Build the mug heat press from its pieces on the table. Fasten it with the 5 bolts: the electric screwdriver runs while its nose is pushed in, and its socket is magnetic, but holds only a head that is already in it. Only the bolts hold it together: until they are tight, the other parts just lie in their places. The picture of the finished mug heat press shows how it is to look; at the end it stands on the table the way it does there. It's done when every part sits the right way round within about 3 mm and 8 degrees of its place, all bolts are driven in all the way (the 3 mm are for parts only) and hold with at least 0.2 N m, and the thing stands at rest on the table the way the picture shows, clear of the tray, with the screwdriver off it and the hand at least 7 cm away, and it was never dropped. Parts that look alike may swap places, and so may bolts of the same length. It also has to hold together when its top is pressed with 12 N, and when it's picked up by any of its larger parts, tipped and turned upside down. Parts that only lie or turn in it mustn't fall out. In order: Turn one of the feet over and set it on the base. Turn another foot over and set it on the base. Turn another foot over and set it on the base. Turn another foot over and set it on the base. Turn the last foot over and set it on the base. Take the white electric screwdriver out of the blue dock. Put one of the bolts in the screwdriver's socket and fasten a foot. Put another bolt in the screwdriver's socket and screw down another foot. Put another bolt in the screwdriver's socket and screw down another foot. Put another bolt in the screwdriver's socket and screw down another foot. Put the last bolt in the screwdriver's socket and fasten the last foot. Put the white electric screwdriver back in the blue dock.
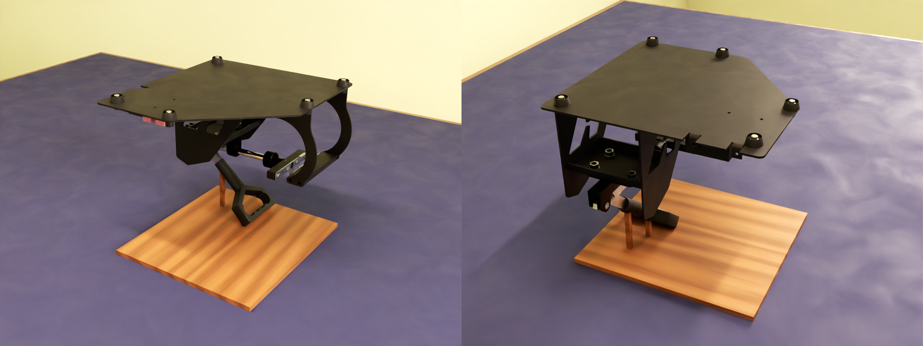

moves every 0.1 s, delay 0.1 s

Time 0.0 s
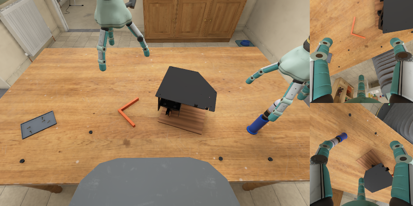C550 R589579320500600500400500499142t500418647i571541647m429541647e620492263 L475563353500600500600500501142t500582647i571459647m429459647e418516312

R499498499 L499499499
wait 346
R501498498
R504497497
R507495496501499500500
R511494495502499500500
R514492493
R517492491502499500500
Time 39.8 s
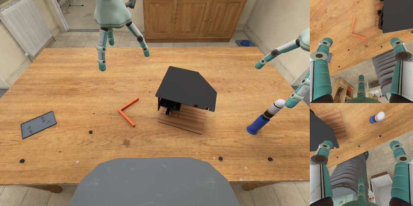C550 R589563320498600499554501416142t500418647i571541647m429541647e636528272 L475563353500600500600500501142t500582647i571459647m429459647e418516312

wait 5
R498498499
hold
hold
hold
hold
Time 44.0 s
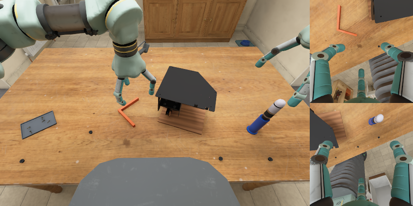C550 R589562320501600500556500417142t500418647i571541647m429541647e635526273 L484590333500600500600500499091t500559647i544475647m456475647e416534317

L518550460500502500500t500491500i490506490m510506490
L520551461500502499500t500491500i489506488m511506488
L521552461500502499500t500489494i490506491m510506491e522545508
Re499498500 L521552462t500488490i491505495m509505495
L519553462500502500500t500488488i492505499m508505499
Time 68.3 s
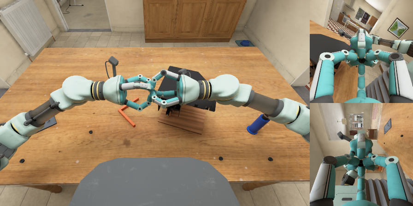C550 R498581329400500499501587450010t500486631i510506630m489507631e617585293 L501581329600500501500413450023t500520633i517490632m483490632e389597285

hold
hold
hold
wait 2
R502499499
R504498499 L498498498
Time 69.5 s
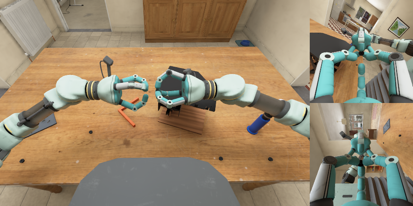C550 R503581329400502499502587450010t500486631i511506630m489507631e620585291 L496581329600502501502413451023t500520633i517490632m483490632e386596283

R545501511498500478500 L455496499491499535500
R548500515497500470500 L454495500489497546500
R548500515497501464500i496498497 L455494502488494551500
R546501515497502461500m503497497 L457493503488492553500
R545501515497502459500 L459493503489490554500
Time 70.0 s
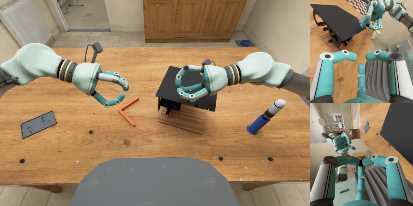C550 R522583334407536499532579448010t500486631i510506630m489507631e629566288 L478582329585552500548421462023t500520633i517490632m483490632e375570285

R543502515497503459500 L460492502491488555500
R541502515497503459500m503498498e486446516 L460492501493488555500
R540503516498503459500 L459493501495488552500
R540503517498503459500 L460494501497489546500
R541505517499504459500 L466495501498491535500
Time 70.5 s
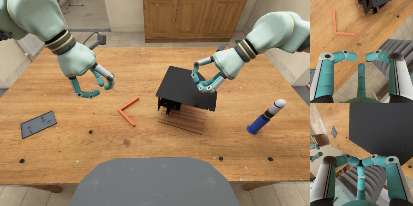C550 R540586341441580499566548443010t500486631i510506630m489506630e627543292 L460581330527596500594473481023t500520633i517490632m483490632e382540296

R542507517499504459500 L475496500499494524500
R542510517499503462500 L486497498
R540513517499503466500 L493498498
R532518514500502474500
R522521510500501483500
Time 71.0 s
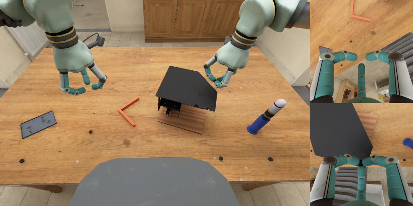C551 R559591348489599500578509438009t500486631i510506630m489506630e617527299 L451580330501600500599499488023t500520633i517490632m483490632e388528298

R512521505500500491500
R505518501
R501512499
R499508497
hold
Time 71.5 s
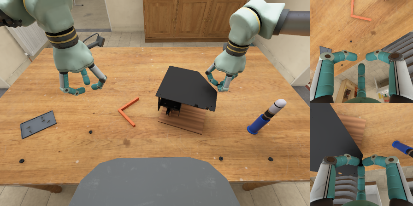C551 R564598350500600500578500438009t500486631i510506630m489506630e614527302 L451580330500600500599500488023t500520633i517490632m483490632e388528298

R499501498
hold
hold
hold
Ri497498498
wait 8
Rt500503498
hold
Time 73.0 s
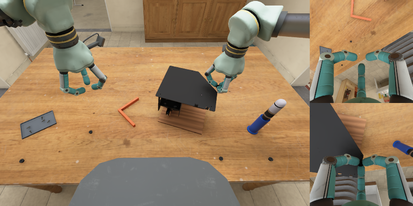C551 R563599350500600500578500438009t500486631i510506630m489506630e614528302 L451580330500600500599499488023t500520633i517490632m483490632e388528298

hold
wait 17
R500500499
R500502499
R500504499
R500505499
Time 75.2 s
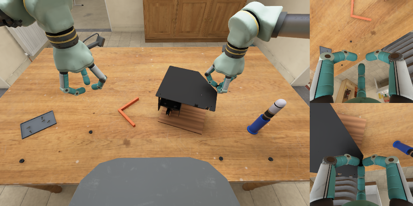C551 R563600350500600500578500438009t500486631i510506630m489506630e614528302 L451580330500600500599499488023t500520633i517490632m483490632e388528298

R500505499
R499505499
R500505499
R500506499
R500505499
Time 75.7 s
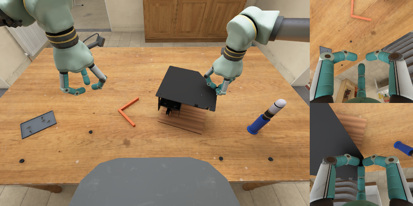C551 R563602350500600500578500438009t500486631i510506630m489506630e614530302 L451580330500600500599499488023t500520633i517490632m483490632e388528298

R501505499
R501504499
R501504498
R500503498
R500503498
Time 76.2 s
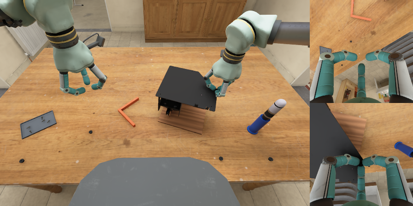C551 R564605350500600500578500438009t500486631i510506630m489506630e614531303 L451580330500600500599499488023t500520633i517490632m483490632e388528298

R500502499
R501502499
R500501499
R500501499
R499501499
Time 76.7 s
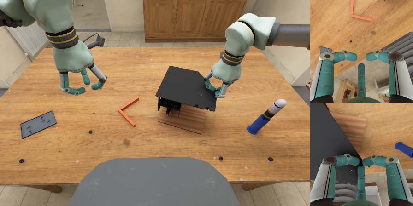C551 R564606350500600500578500438009t500486631i510506630m489506630e614532303 L451580330500600500599499488023t500520633i517490632m483490632e388528298

R499501499
R499502499i498498499
R500502499
R500499499m504498497
hold
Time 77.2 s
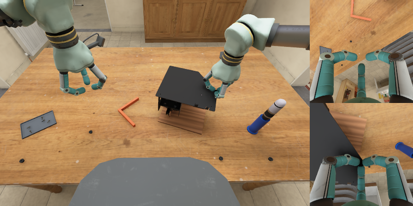C550 R564606351500600500578500438009t500487630i510506630m488506630e614532303 L451580330501600500599499488023t500520633i517490632m483490632e388528299

hold
hold
hold
Ri497498498
hold
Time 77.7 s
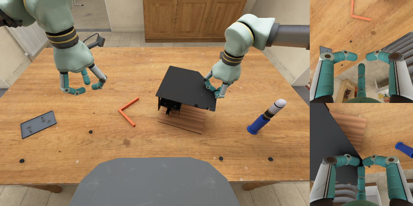C551 R564606351500600500578500438009t500487631i510506630m489506630e614532303 L451580330500600500599499488023t500520633i517490632m483490632e388528299

Rt500502499
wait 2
Rt500501500i498499499m502499499
Rt500501500i499500500m501500500
Rt500498500i501501500m499501500
R499498499i502501500m498501500
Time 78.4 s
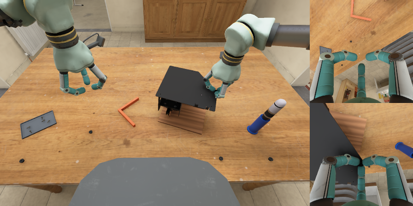C551 R564606351500600500578500438010t500487631i510506630m488507631e614532303 L451580330500600500599499488023t500520633i517490632m483490632e388528298

Rt500499500i501500500m499500500
R500497498t500498500i502501500m498501500
Rt500497500i502501500m498501500
Rt500496501i504502501
Ri504502502m497501501
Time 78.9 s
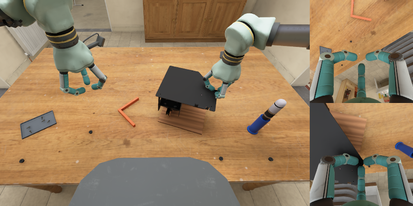C551 R564606350500600500578500438016t500483631i513507630m486508631e614532303 L451580330500600500599499488023t500520633i517490632m483490632e388528298

R500499499i503502502m498501502
Rt500499501m498501502
Rt500499501i501501501
hold
Rm499501500
hold
hold
hold
hold
hold
hold
Rt500499501
hold
hold
hold
hold
hold
hold
hold
hold
Rt500498501
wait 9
Rt500499500
hold
Rt500500501
hold
hold
hold
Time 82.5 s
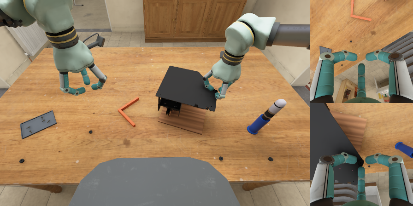C551 R564606350500600500578500438023t500480632i517510632m483510632e614532303 L451580330501600500599499488023t500520633i517490632m483490632e388528298

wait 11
Rt500499500
Rt500499500
Rt500499500
Rt500501500
hold
hold
hold
Rt500499500
hold
hold
Rt500500501
Rt500500501
hold
hold
hold
hold
hold
hold
hold
hold
hold
Rt500499501
hold
hold
hold
hold
hold
hold
hold
R500499499
R500498499
R500495499
R500492499t500499500
R499486498
R497480496t500500499
R495474491500499500500
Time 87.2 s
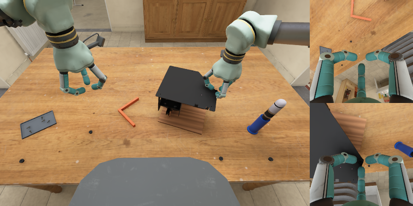C551 R564604350500600500578500438024t500479633i517510632m483510632e614531302 L451580330500600500599499488023t500520633i517490632m483490632e388528298

R491468485500497499500
R487465478500495499500
R482462470500494500500
R478462465500493500500
R477464464500494500500
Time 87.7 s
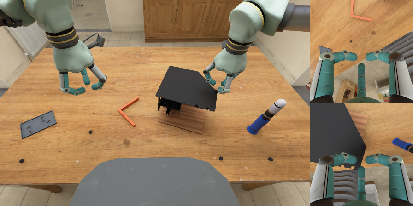C551 R560592344501600500581500441024t500480632i517510632m483510632e614524300 L451580330500600500599499488023t500520633i517490632m483490632e388528298

R479469469500495500500
R483478476500496500500
R488486484
R494493491
hold
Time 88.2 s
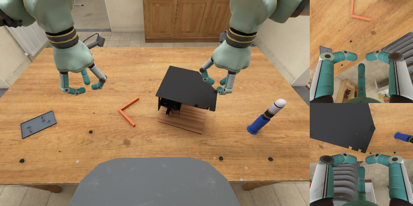C550 R552581333501600501585500447024t500480632i517510632m483510632e613517298 L451580330501600500599499488023t500520633i517490632m483490632e388528299

hold
hold
hold
R500498499
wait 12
B497500500
B493500500
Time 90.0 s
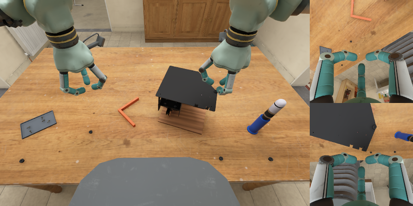C551 R551580332500600500585500447024t500480632i517510632m483510632e613517298 L451580330501600500599499488023t500520633i517490632m483490632e388528298

B492500500
B495501503
B495503515
B493506533
B491508549
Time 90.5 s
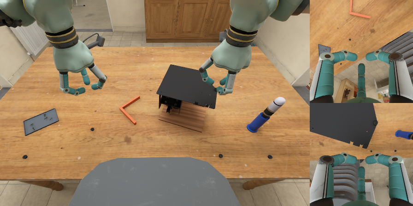C551 R549582333500600501586500449024t500480632i517510632m483510632e611519300 L449582329500600500599500490023t500520633i517490632m483490632e386531297

B490510556
B489510554
B491508543
R502499498 B495505526
B498502514
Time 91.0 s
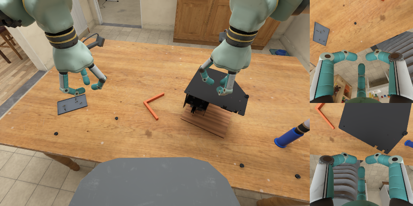C550 R546580335501600501586500449024t500480632i517510632m483510632e609517302 L445581331501600500600499490023t500520633i517490632m483490632e385529298

B499503520
B499507536
B498510551
B496511556
B496511553
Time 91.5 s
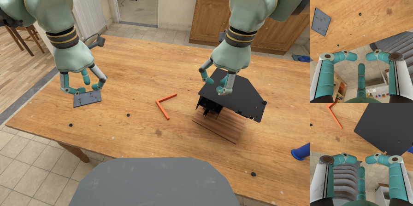C550 R546581338500600500586500449024t500480632i517510632m483510632e607517304 L445580333500600500600500490023t500520633i517490632m483490632e382528300

B498508539
B499504520
hold
hold
hold
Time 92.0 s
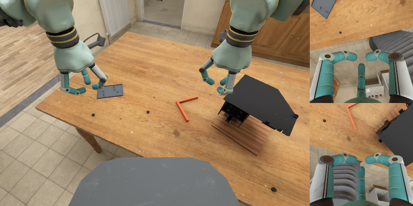C550 R547579338501600500585500447024t500480632i517510632m483510632e609516303 L446579335501600500599499488023t500520633i517490632m483490632e384527304

hold
hold
hold
hold
hold
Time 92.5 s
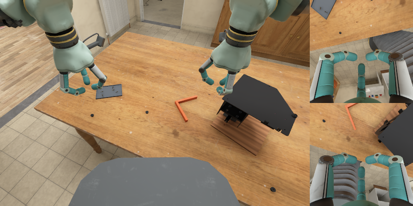C550 R545579337501600500585500448024t500480632i517510632m483510632e607516303 L445579335501600500599499488023t500520633i517490632m483490632e383527303

hold
hold
hold
hold
hold
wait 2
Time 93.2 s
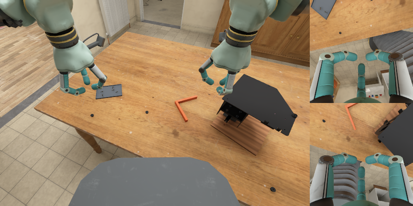C550 R546579337500600500585500448024t500480632i517510632m483510632e607516303 L445579335500600500599499488023t500520633i517490632m483490632e382527303

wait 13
L501500500i501499500
L504504502
L510512506500498500500
L519524511500496500500
L527536516500494500500t500501500i501500500m499499500
L533544522500493500500
